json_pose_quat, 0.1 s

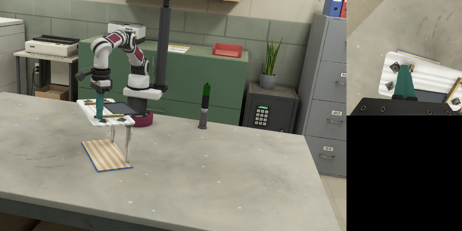R 540 5 207, 0 0 -100, -68 -73 1, 0. Camera 1778 473 669, -94 -15 -32, -19 98 9
{"arm": {"position": [0.540, 0.005, 0.207], "rotation": [0.002, 0.931, -0.366, -0.001], "gripper": 0.000}}

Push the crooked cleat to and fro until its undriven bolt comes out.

{"arm": {"position": [0.540, 0.005, 0.206]}}
